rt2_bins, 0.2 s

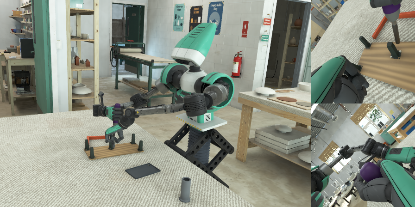R 431 -93 226, -87 49 1, 49 86 18, 0, tips 35 63 103, 20 35 71, 5 36 68, -10 33 63, -22 32 60. L 558 16 79, 1 1 -100, -70 72 0, 0, tips 21 -44 81, 18 -48 124, 6 -43 74, -10 -40 66, -22 -39 60. Base. Camera 1089 1337 686, -49 -84 -25, -87 49 5

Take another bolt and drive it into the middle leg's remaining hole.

0 137 129 145 125 145 129 255 128 128 128 128 128 128 128 128 128 128 128 128 128 128 128 128 128 128 128 128 128 255 128 128 128 128 128 128 128 128 128 128 128 128 128 128 128 128 128 128
